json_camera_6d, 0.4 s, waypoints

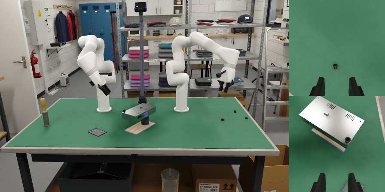R -260 -34 1742, 58 79 21, -8 31 -95, 34. L 568 -54 1813, -24 96 13, -55 -24 80, 36. Camera 797, -3 -95 -32
{"right": {"position": [-0.260, -0.034, 1.742], "rotation": [0.814, -0.530, -0.238, -0.076, 0.308, -0.948], "gripper": 0.034}, "left": {"position": [0.568, -0.054, 1.813], "rotation": [-0.798, -0.118, -0.591, -0.554, -0.244, 0.796], "gripper": 0.036}}

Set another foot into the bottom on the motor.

{"right": {"position": [-0.363, -0.026, 1.774], "rotation": [0.847, -0.479, -0.230, -0.075, 0.321, -0.944], "gripper": 0.034}, "left": {"position": [0.623, -0.044, 1.823], "rotation": [-0.518, 0.054, -0.854, -0.850, -0.141, 0.507], "gripper": 0.036}}
